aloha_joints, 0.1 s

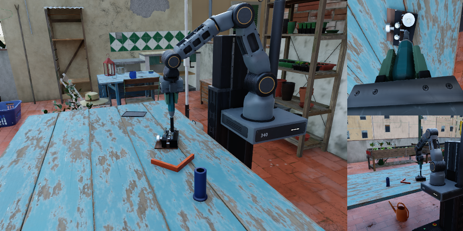R joints 98 16 109 -12 55 -87, -32 -408 980, -17 2 -98, 8 100 1, 29. Torso joints 472. Base. Camera 1003 -742 1277, -90 30 -32, 32 95 -3
[1.714, 0.276, 1.904, -0.211, 0.962, -1.514, 0.31, 0.472, 0.000, 0.000, 0.000]

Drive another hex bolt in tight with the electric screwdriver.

[1.714, 0.263, 1.898, -0.211, 0.980, -1.516, 0.00, 0.472, 0.000, 0.000, 0.000]
